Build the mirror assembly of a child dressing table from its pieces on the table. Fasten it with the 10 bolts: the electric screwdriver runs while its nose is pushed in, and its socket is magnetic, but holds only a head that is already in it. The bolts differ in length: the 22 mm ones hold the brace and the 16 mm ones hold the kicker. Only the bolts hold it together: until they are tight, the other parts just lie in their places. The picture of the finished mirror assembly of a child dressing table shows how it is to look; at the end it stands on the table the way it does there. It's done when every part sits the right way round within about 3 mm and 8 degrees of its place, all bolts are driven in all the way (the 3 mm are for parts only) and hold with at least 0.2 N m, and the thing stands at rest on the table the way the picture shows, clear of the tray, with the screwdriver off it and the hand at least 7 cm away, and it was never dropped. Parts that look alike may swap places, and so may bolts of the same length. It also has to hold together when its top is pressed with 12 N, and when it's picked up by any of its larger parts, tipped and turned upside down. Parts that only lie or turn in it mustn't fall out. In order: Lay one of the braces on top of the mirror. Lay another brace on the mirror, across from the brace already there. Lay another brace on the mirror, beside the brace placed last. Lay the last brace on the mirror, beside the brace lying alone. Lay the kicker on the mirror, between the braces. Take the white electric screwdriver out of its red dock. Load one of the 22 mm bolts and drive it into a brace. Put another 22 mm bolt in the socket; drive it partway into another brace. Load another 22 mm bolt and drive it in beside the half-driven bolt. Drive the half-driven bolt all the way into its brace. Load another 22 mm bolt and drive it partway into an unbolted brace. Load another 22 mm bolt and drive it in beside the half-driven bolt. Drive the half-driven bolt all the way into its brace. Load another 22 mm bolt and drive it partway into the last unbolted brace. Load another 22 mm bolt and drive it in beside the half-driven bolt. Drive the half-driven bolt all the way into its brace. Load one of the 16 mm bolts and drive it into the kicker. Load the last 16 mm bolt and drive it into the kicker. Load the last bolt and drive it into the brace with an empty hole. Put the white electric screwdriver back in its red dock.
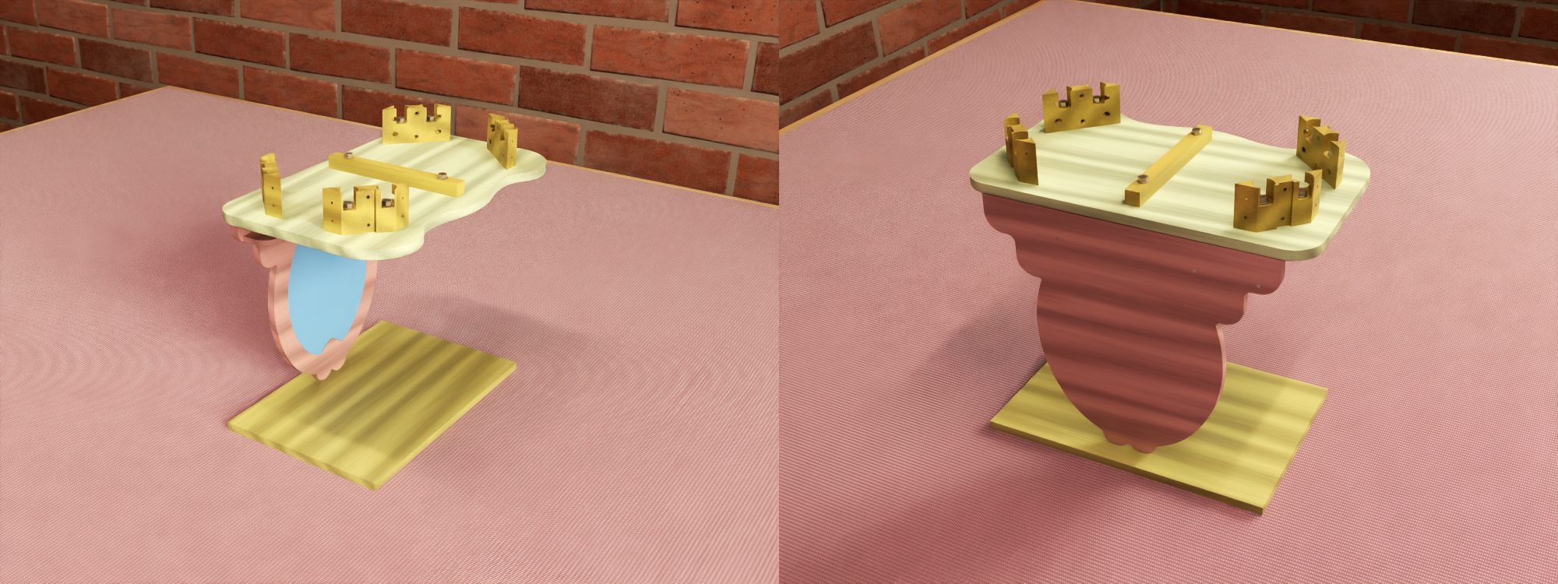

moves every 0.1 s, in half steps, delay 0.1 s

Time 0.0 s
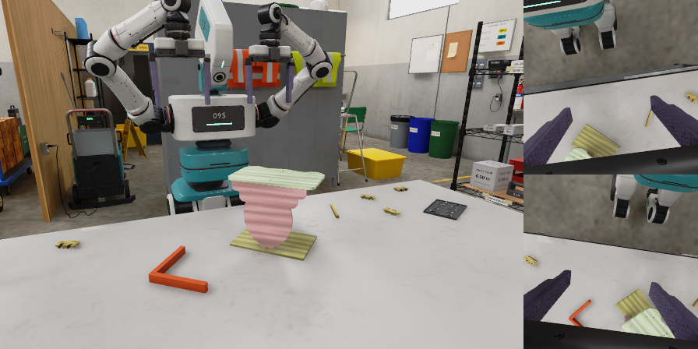C516 R441517493499600502593500537128e378485511 L505517533500600499593500537128e551486579

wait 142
L499502496498500500500
L499504486494500501500
L499508474492500502500
L499512464488500500500
L498514451482502502500
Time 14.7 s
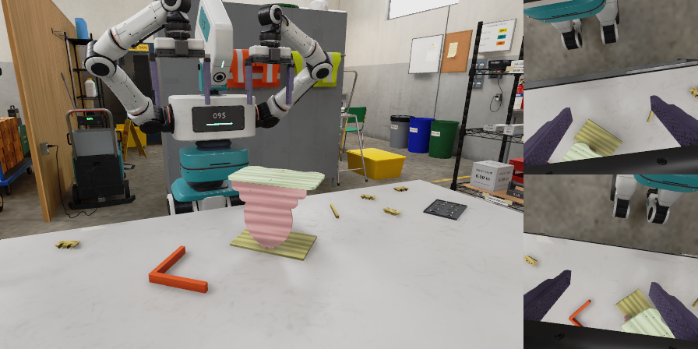C516 R441517493499600502593500537128e378485511 L505519528500600495593502537128e552486579

L500516439478502502500
L500516429474502503500
L500514418468504502500
L500510410464508501500
L501506404461510500500
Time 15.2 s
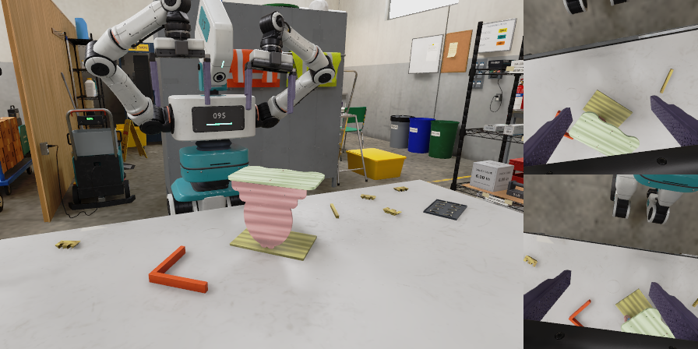C516 R441517493499600502593500537128e378485511 L505523510498596471594512532128e554490577

L500504398458512496500
L500500398456516493500
L498496400453522487500
L496492407452526483500
L489490414451530477500e518540486
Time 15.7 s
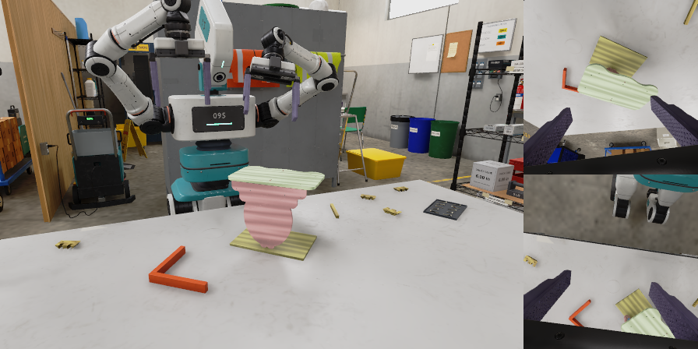C516 R441517493499600502593500537128e378485511 L505524482496577436599513510128e557497573

L481490424449534471500
L469488435449536469500e516546487
L457482447449538467500
L449468459447538468500
L445448472442536475500
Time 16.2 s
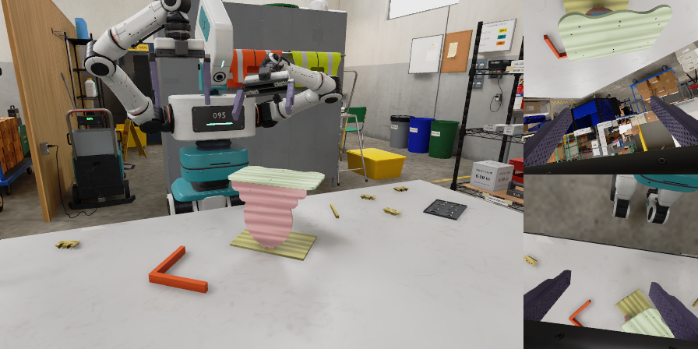C516 R441517493499600502593500537128e378485511 L497519464487542410596482477128e561508570

L452422483440532487500e516524511
L466400494445528503500e517500523
L479390508456528513500e517482533
L486394521465530517500e514474540
L486408533472534514500e513474542
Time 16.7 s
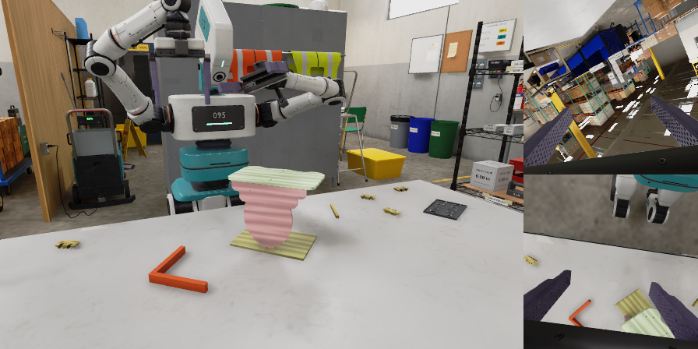C516 R441517493499600502593500537128e378485511 L487496462462497408587465465128e565511574

L479424547476538501500
L465440562475542487500
L455454572470542471500e508492521
L449470582463540458500
L450490585457538449500
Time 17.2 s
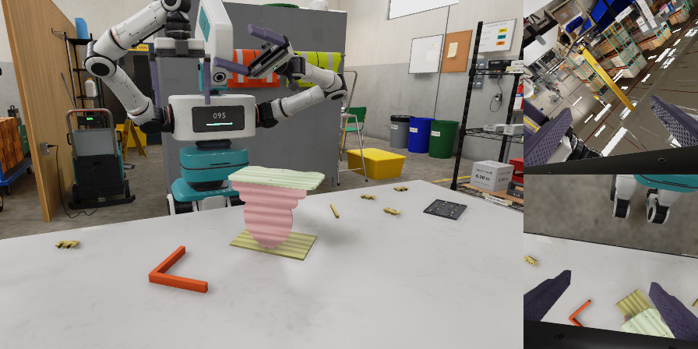C516 R441517493499600502593500537128e378485511 L478478478429483431564444448128e568506583

L463504583453534446500e506514501
L476520576454532444500e505518497
L491536565458528445500
L505548554463524446500e504512497
L517552544467522447500e505514495
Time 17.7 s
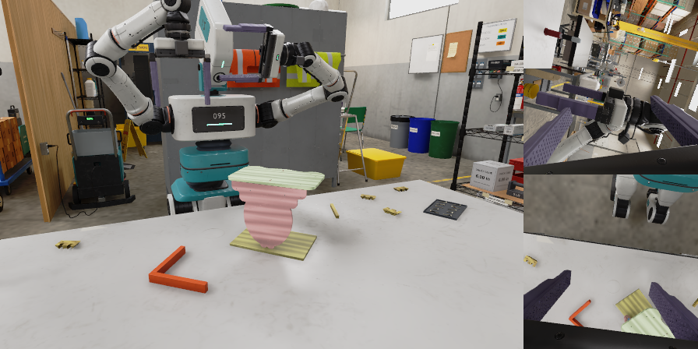C516 R441517493499600502593500537128e378485511 L471483498409505459509406468128e569508584

L529558533471518449500e503512495
L538558525474514452500
L546556517479512455500e502508500
L551550512483510456500e501510496
L553548508488508460500
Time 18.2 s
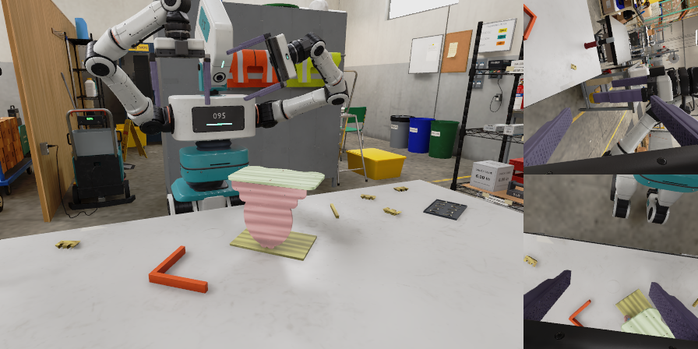C516 R441517493499600502593500537128e378485511 L481498506414538467462408494128e571511585

L550542506489506465500e502504500
L548536507492504469500
L547532503495504475500e502506498
L541524502496502478500
L533520502498502482500e500504498
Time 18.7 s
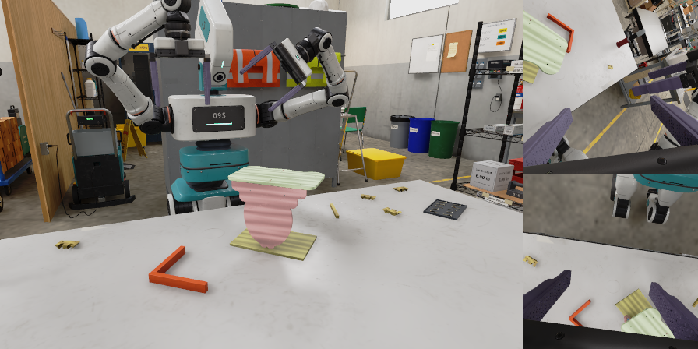C516 R441517493499600502593500537128e378485511 L494508507427559467436423503128e571513585

L525514503499502486500
L518510500500500490500
L510506500499500494500
hold
hold
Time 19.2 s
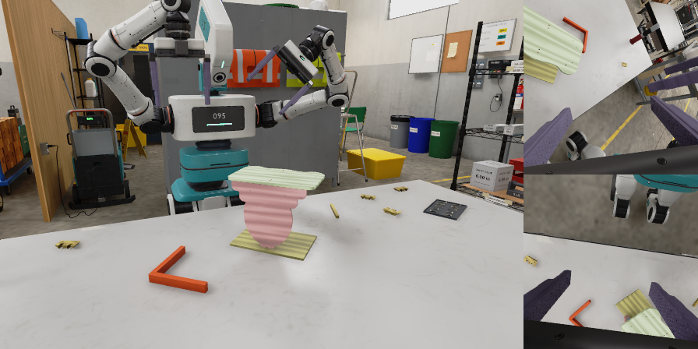C516 R441517493499600502593500537128e378485511 L499511508433566466429430505128e571513585

L500500500
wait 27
R500500500500500500460 L500500500500500500460
R498502498500502500460 L500500500500500500460
R495504497500504500460e493496505 L500500500500500500460
R484516489500514500500e480492512
R469530478500526500460e465492517 L500500502500500500460
R455544466500538500462e452502514 L500500502500500500460
R443552460500548500500 L500500500500498500460e501506496
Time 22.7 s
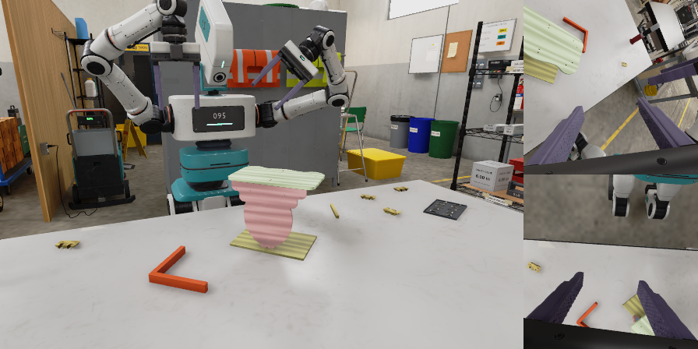C516 R438521490499600502596501527088e373484514 L500511508432566466429430505088e571513585

R436556456500554500500 L500500500500498500460
R434560454500554500500 L500500500500500500467
R433562452500554500500
R433562452500554500500e454532505
R433560452498554500500
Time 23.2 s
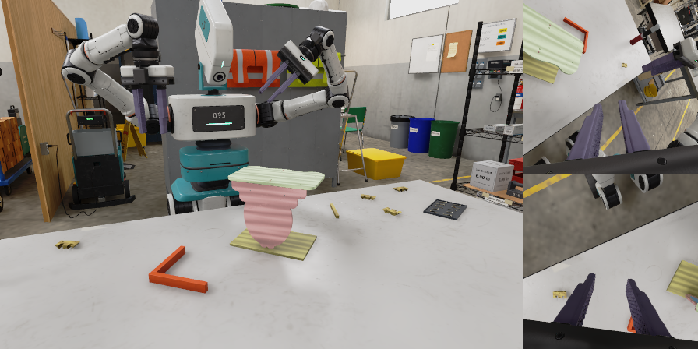C516 R421537478500600503597501477051e359492513 L500511508433566466429430505025e572514585

R435558452498554500500
R435560452500554500500
R437558451500554500500
R438558453500554502500
R437560451498554502500
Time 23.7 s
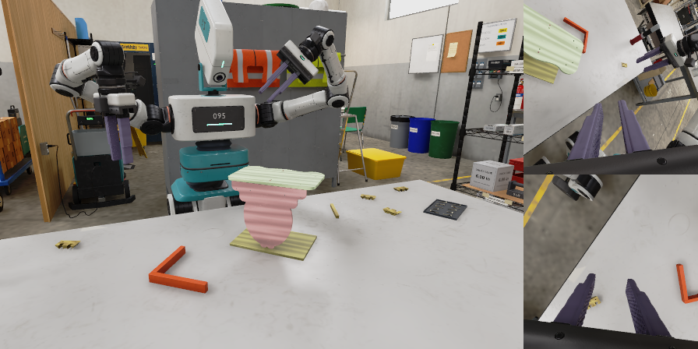C516 R403553465502600503573501431051e348501514 L500511508433566466429430505025e572514584

R437560449498552500500
R435558452498552500500e482540493
R438558453500554500500
R440558453500554500500
R442558456498550500500e492536489
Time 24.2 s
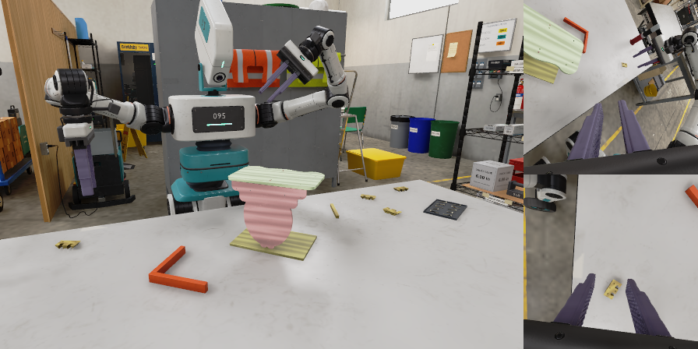C516 R386570451503600503529502404051e344511512 L500511508433566466429430505025e572514584

R447560462498542500500
R462558473498530500500
R481552485498516502500
R491536496498506502500
R498520498498502500500
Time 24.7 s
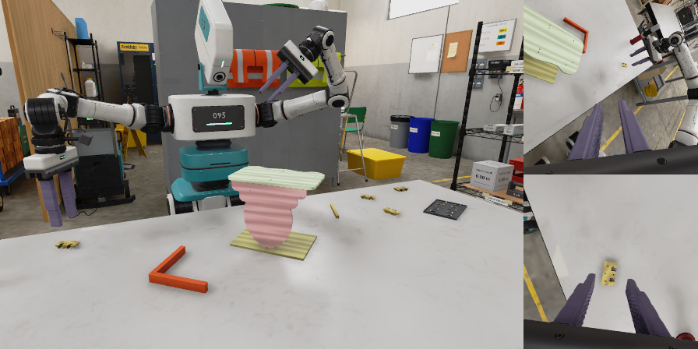C516 R375586442503600502495502400051e343518510 L500511508433566466429430505025e572514585

R500508500
hold
hold
hold
hold
hold
R500500500
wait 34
R498502500
R496506501
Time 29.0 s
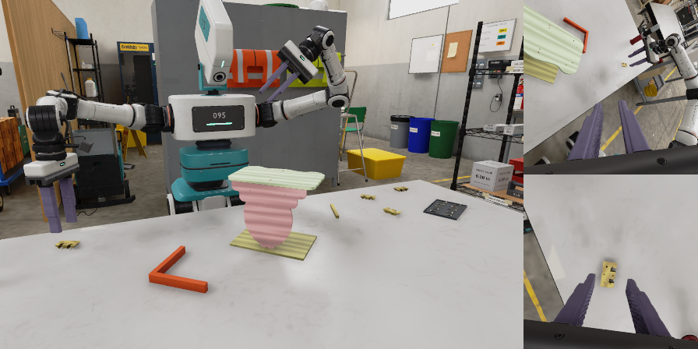C516 R374589442503600501494501400051e342519510 L500511508433566466429430505025e572514585

R493516504
R489526504
R483534505502498500500
R483538505e489524504
R488536502
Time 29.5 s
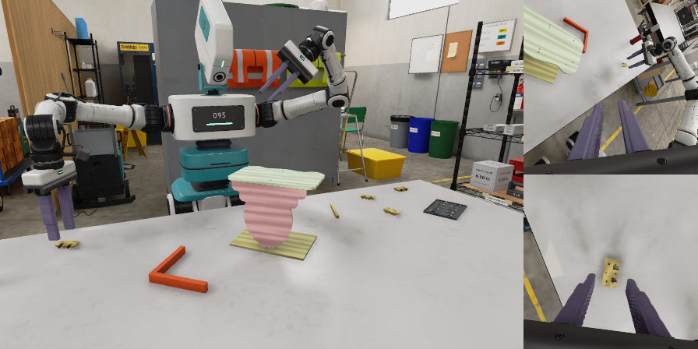C516 R371595443503600502495502400051e341521511 L500511508433566466429430505025e572514585

R494530501
R498524500
R500520500
R500510500
R502504500
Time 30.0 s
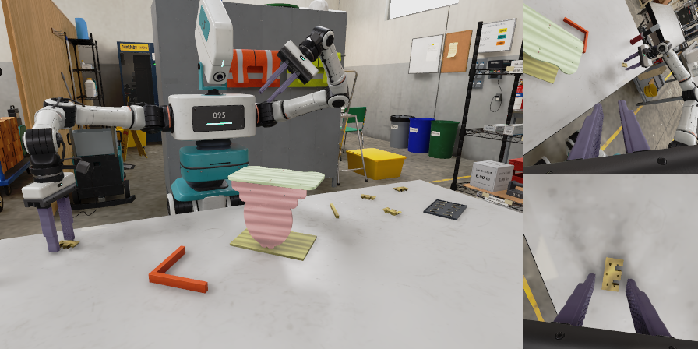C516 R370602443503600502495502400051e340525511 L500511508433566466429430505025e572513585

R502502500498500500460
R500500500500500500460
R498500500500500500460
R500500500
R500500500500500500464
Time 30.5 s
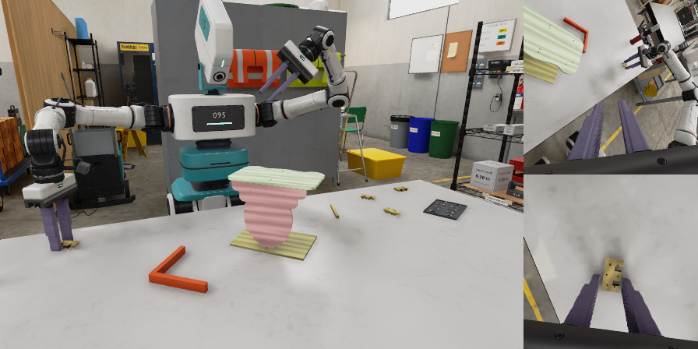C516 R370602443502600502495502400027e340525511 L500511508433566466429430505025e572513585

hold
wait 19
R500496500
R502490500
R506470501498498498500 L500500498
R515450505498494498500
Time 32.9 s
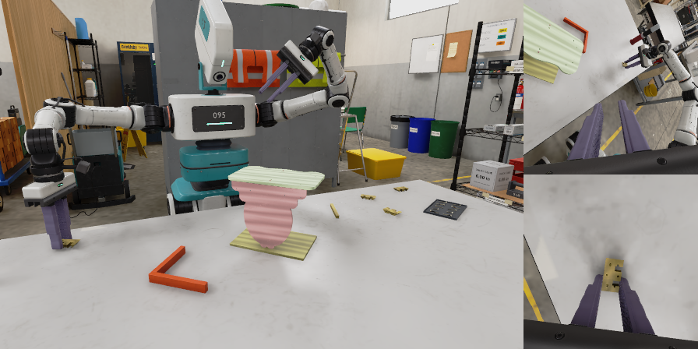C516 R370601443503600502495502400027e340525511 L500511508433566466429430505025e572513585

R535442513495488495500
R557442521492480491500
R573444528490474490500
R580448531489472488500
R582452533489470488500
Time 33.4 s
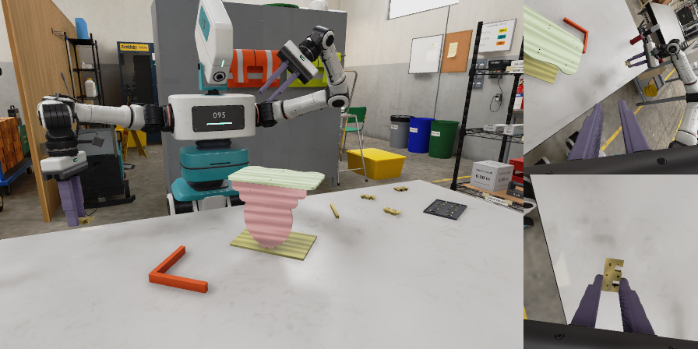C516 R382586448508600496510495401027e336523515 L499511508433566466429430505025e572513584

R582454535489470488500
R584454534487470488500
R586452534487470486500
R589448535489470486500e506482499
R589448535489470486500
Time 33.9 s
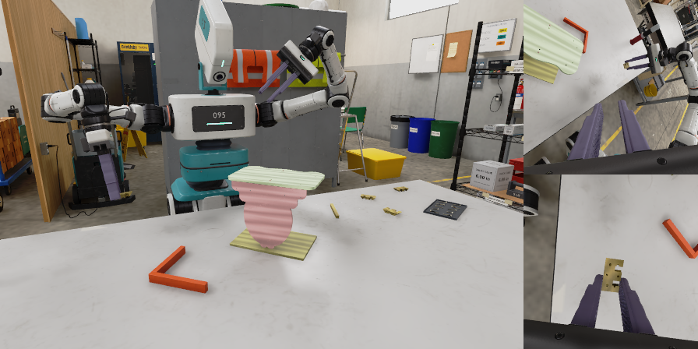C516 R405573457522597488536480409027e336521516 L499511508433566466429430505025e572513584

R589452535487470488500
R585454536487470488500
R587452536487470486500e517478493
R587450536487470486500
R585450536487470488500
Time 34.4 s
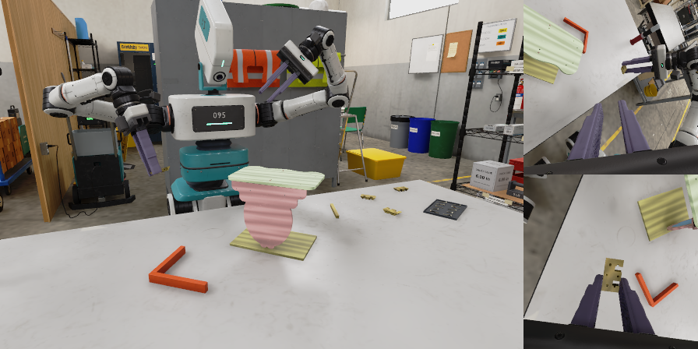C516 R429560467537592485556465425027e340515514 L499511508433566466429430505025e572514584

R583450537489470488500
R583450537487468486500
R583450537487468486500e530476486
R583450537487470486500
R585450536487470486500
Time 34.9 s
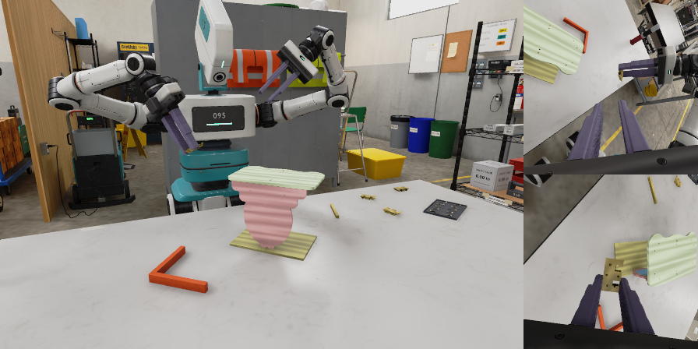C516 R451546478551585487570450450027e348509510 L499511508433566466429430505025e571513584

R585452536487470488500
R583450538487470488500e546478485
R581450537487470486500
R580450535487472486500 L500500500
R572456533489474488500 L495504497
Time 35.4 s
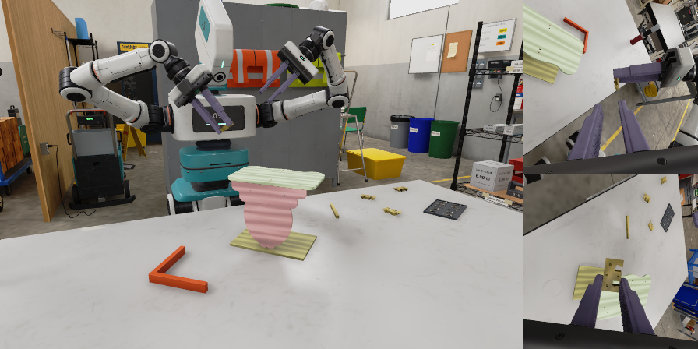C516 R474532488563577493574437478027e360503505 L500511508433566466429430505025e571514584

R559464529492478489500e537486493 L489512494
R536476519495486493500 L478520492
R518488511497494496500 L471526487
L473528485
L477524488
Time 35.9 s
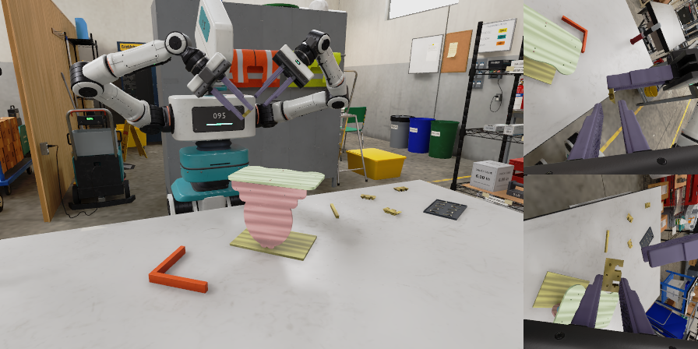C516 R487523495570572499572430495027e369500503 L495515506433566466429430505025e571515583

L486514493
L493508497
R500500500
hold
hold
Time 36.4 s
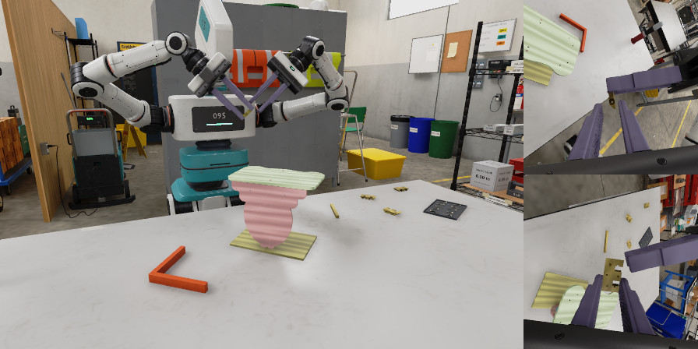C516 R488523495570572499571430495027e369500503 L492519504433566466429430505025e571516581

hold
L500500498
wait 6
L496502499
L491504498
L486510493
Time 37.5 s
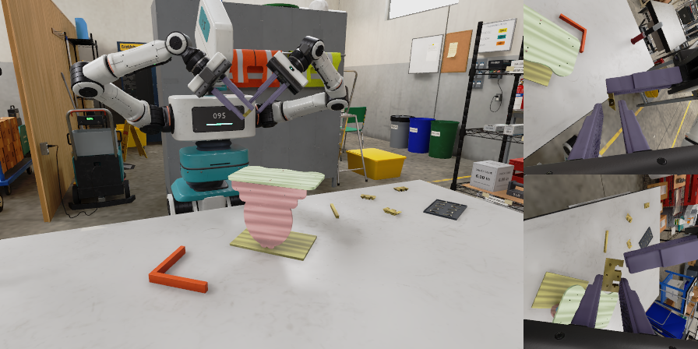C516 R488523495570572499571430495027e369500503 L491519504433566466429430505025e571516581

L482514489500502500500
L482516489
L486512493
L491508496
L495506497
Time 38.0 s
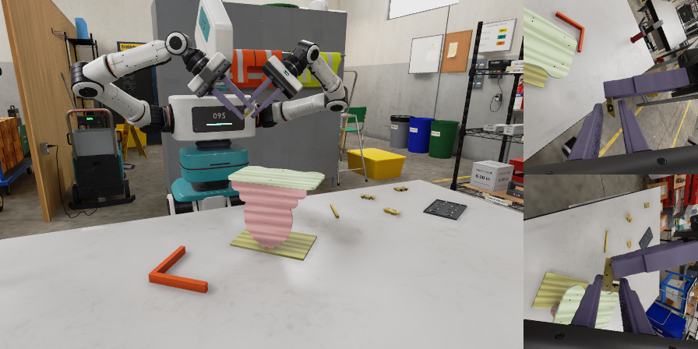C516 R488523495570572499571430495027e369500503 L487522502432566467429430505025e569517578

hold
hold
L500500500500500502474
hold
hold
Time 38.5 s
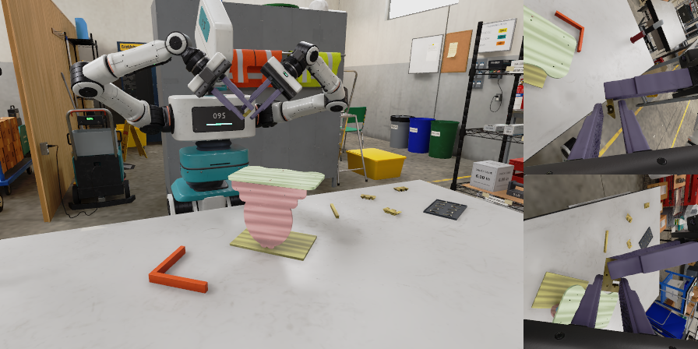C516 R488523495570572499571430495027e369500503 L487523501432565467430429505025e569517578

hold
L500500500
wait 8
R500500500500500500516
hold
hold
hold
hold
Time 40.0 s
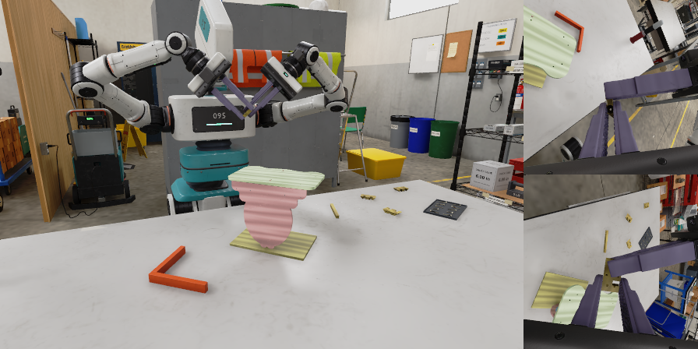C516 R488523495570571499571430495034e369500503 L487523501432565467430429505009e569517578

hold
R500498500
R498496500
R490490502
R478480502 L500500498500498498500
R467474500502504500500 L508504490501496494500
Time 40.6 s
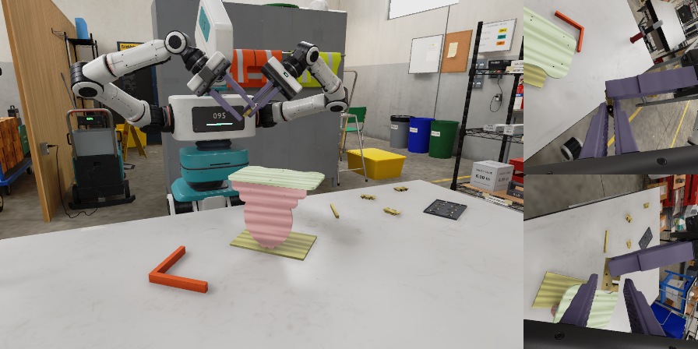C516 R487522495570571499571430494043e369500503 L487523501432565467430429505009e569517578

R462472493504510499500 L522512477502494487500
R462480485510520498500 L540522457502490481500
R467494476516534499500 L557530440505486473500
R469506467522544498500 L567536429506482466500e467464470
R470512461524550497500 L571538427505480462500
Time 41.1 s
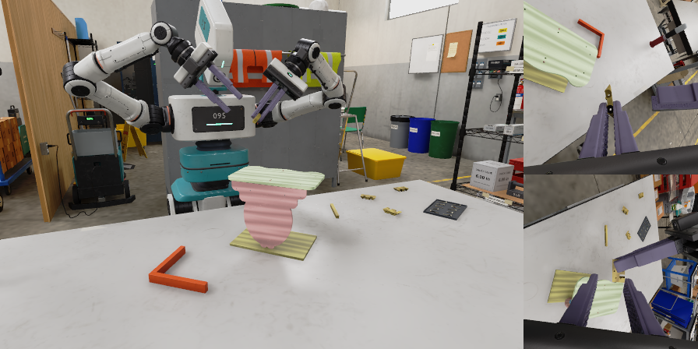C516 R477517492570571493568430478043e362499507 L495527492444575464420440498009e566513574

R468514462526552497500 L571536429505480462500
R470514461526552497500 L573536428505478462500
R467516460524554497500e487486517 L575534428505478462500
R466518462524554497500 L576532430505480462500
R466516464524552495500 L572532433505482462500
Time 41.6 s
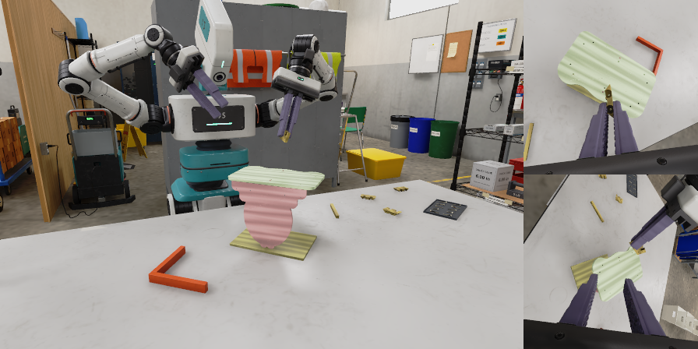C516 R469521481564573477544440433043e356497511 L514538473480590462407471479009e554506563

R466516462525552495500 L568534431505482462500
R466518464526554497500 L556534442502484469500
R466518464524554497500e508482509 L537532462500488480500
R467518466524552497500 L523524481500494490500
R467518466526552497500 L509514492
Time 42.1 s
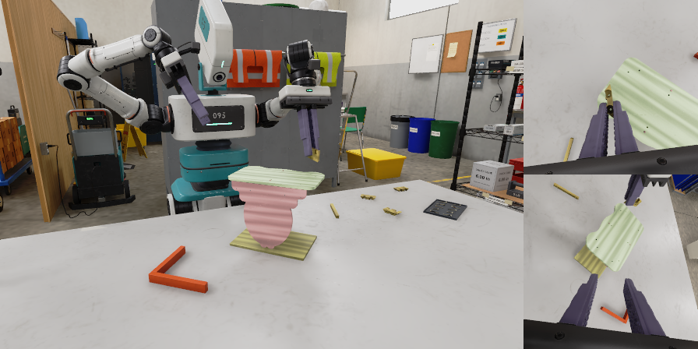C516 R460525471552578465501459409043e356494513 L530547457512593466407499464009e537506551

R465518466526552497500 L499506496500500498500
R465518466524552497500e515486503
R465518466524554497500
R465518470524554497500
R464518473524552497500
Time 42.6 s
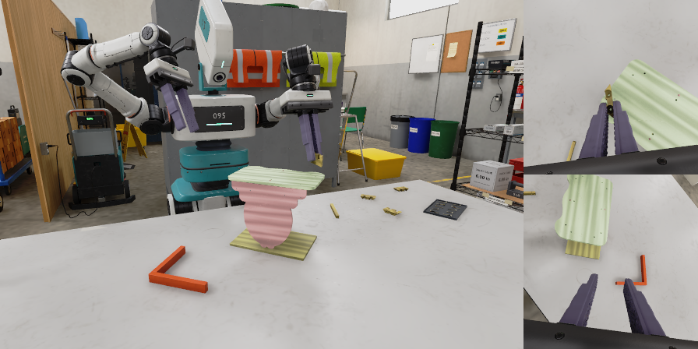C516 R450530461536586463454482413043e360491513 L531549456514593466407501463009e537507550

R464516473524552495500 L500500500
R468514472522548496500
R475514476520540498500
R483512485514528499500
R490506492506516499500
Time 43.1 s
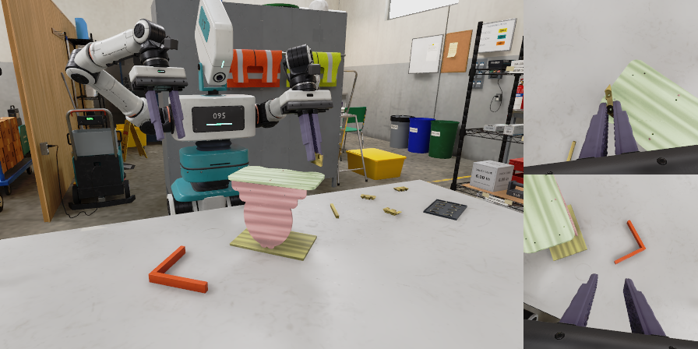C516 R442535453523593470419501441043e365490511 L531549456514593466407501463009e537507550

R495502497502506500500e503492504
hold
hold
hold
hold
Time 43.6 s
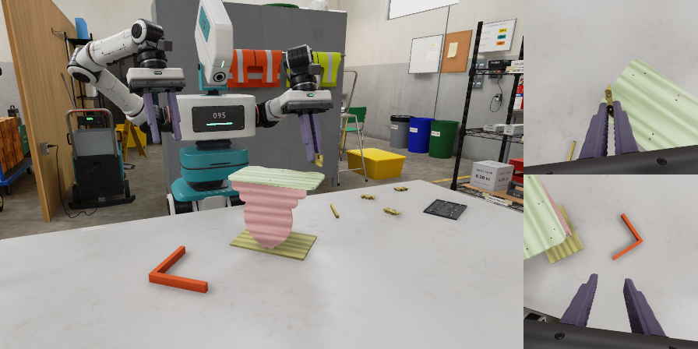C516 R440536452521594471415503447043e366490511 L531549456514593466407501463009e537506550

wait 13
L498506500
L494514501
L490522502
L490526502
L492522502
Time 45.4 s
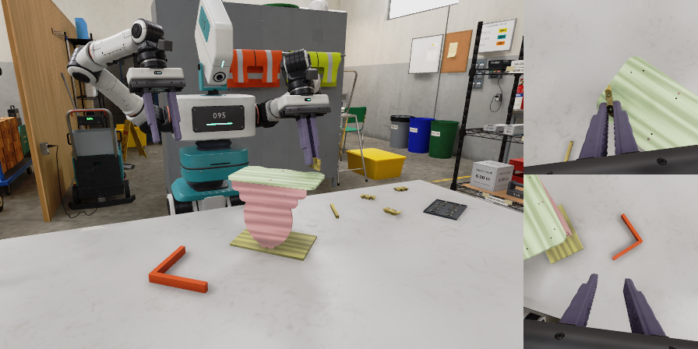C516 R440536452521594471415503447043e366490511 L529552456514593466407501463009e538507550

L496516501
L500510500
L500508500
L500506500
L500506500
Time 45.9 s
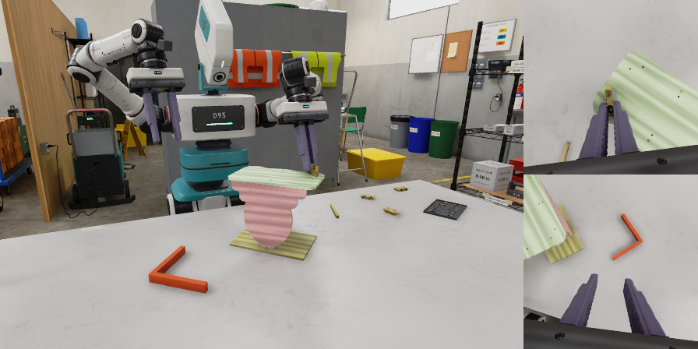C516 R440536452521594471415503447043e366490511 L529556456514593466407501463009e539509550

hold
hold
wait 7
L500502500500500500515
L500502500500500500513
hold
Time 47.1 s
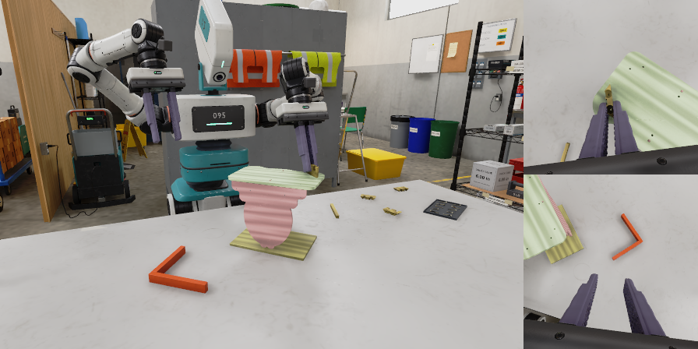C516 R440536452521594471415503447043e366490511 L529556456514593465407500463009e540509551

L500502500
hold
L500498500
L500494500
L500486500
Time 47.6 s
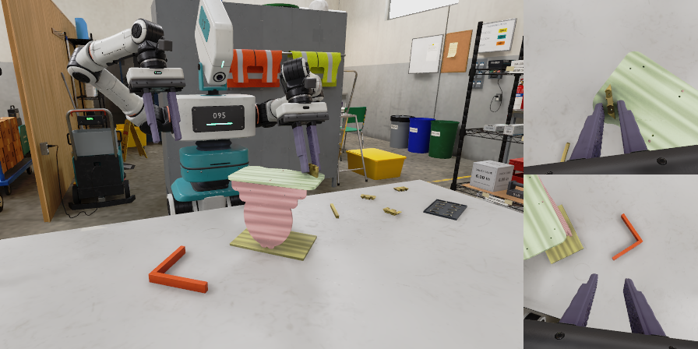C516 R440536452521594471415503447043e366490511 L529556456514593466407501463022e540509551

L498476500
L498464500
L498456502
L501456504
L501462504
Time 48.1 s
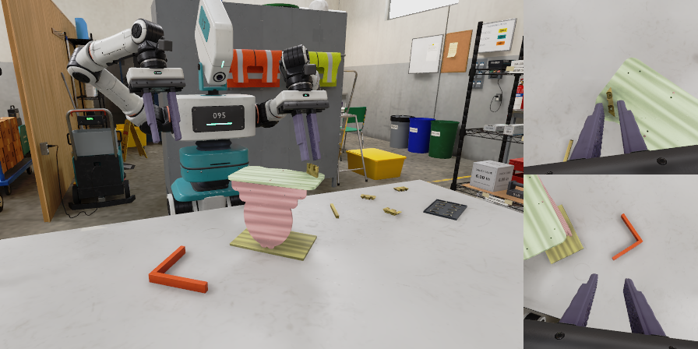C516 R440536452521594471415503447043e366490511 L529547457514593466407500463022e537506551

L498478502
L498490502
L500496500
hold
hold
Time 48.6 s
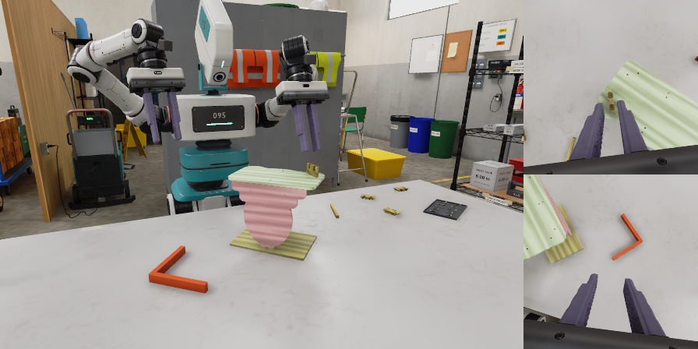C516 R440536452521594471415503447043e366490511 L528543457514593466407500463022e535504551

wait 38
B502500502
R510500500500498500500 L509500506 B509500513
R532500498500494500500 L532502518500494502500 B522501531
R559502498500490502500 L557504531500488502500 B534501547
R569504500500488502500 L565506540500488502500 B541502557
